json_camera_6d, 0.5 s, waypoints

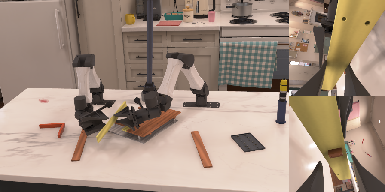R -168 122 1764, 60 26 -76, -18 -88 -45, 47. L -127 102 1786, -96 27 -4, 23 88 43, 31. Camera 1634, -6 -92 -38
{"right": {"position": [-0.168, 0.122, 1.764], "rotation": [0.781, -0.402, 0.477, -0.178, -0.877, -0.447], "gripper": 0.047}, "left": {"position": [-0.127, 0.102, 1.786], "rotation": [-0.153, -0.400, 0.904, 0.229, 0.875, 0.426], "gripper": 0.031}}

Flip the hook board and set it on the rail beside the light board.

{"right": {"position": [-0.229, 0.127, 1.731], "rotation": [0.850, -0.249, 0.464, -0.028, -0.902, -0.432], "gripper": 0.052}, "left": {"position": [-0.121, 0.041, 1.749], "rotation": [-0.278, -0.124, 0.953, 0.338, 0.916, 0.218], "gripper": 0.026}}
